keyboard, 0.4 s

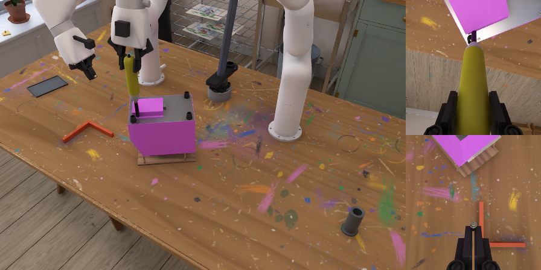R -387 686 1098, 45 84 -30, -55 0 -83, 2. L -201 534 911, -10 97 -22, 95 3 -31, 33. Camera 928, 0 66 75, 100 -1 0

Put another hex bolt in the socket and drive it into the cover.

R> x1 L> f3 w1 x33
